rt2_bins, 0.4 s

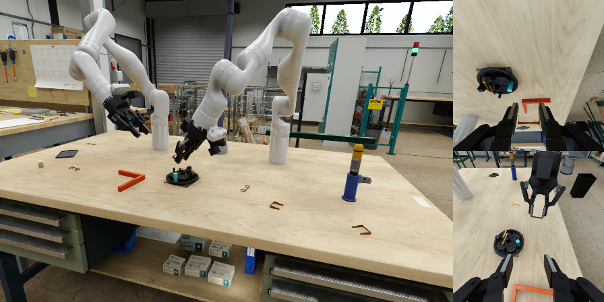R 514 -148 214, -1 72 -70, 100 1 0, 49. L 545 36 149, -12 -53 -84, 98 -22 -1, 34. Camera 1278 377 410, -93 -24 -29, -26 96 3

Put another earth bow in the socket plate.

0 140 169 119 137 128 127 107 121 103 135 109 133 161 182
